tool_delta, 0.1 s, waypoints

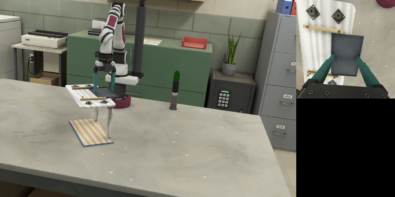R -166 463 1442, 0 100 0, 88 0 47, 71. Camera 669, 3 32 95, 100 -9 0

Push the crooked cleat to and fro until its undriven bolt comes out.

R500500499500499499509
